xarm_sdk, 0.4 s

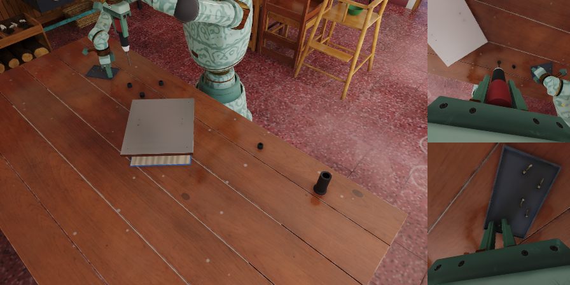R 568 -176 15, 0 0 -100, -33 -94 0, 15. L 538 88 355, 0 0 -100, 25 -97 0, 37. Base. Camera 896 1237 972, -38 -55 -74, -82 57 -1
right.set_servo_cartesian([567.6, -176.2, 15.0, -180.0, 0.0, -19.4])
right.set_gripper_position(114)
left.set_servo_cartesian([537.8, 88.1, 354.9, 179.9, -0.2, 14.5])
left.set_gripper_position(290)
base.move(0.0, 0.0, 0.0)

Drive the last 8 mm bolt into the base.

right.set_servo_cartesian([567.3, -176.3, 14.7, -179.9, 0.0, -19.3])
left.set_servo_cartesian([503.9, 1.2, 353.9, 179.8, -0.2, 14.5])
left.set_gripper_position(0)
